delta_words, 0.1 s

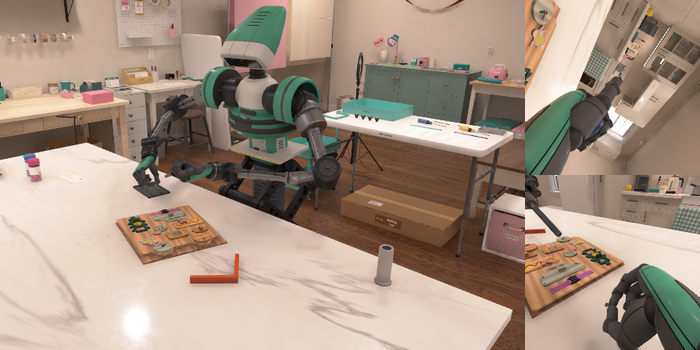R -406 650 1661, 43 79 -43, -51 -17 -84, 0, tips 18 39 106, 20 52 108, 7 44 65, -10 42 58, -21 41 53. L -274 444 1414, -67 -73 -13, 49 -56 66, 0, tips 66 -95 79, 21 -40 77, 5 -39 77, -11 -36 74, -29 -45 75. Base. Camera 713, 1 34 94, 100 -2 0

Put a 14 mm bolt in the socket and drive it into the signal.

R right 7 up 6 near 24 tipnear 2 cw 7 tipright 6t500503499i500497498m500500500r500500500l500500501 L up 1 tipaway 0t499500500i500500494m500498494r500499495l500500498
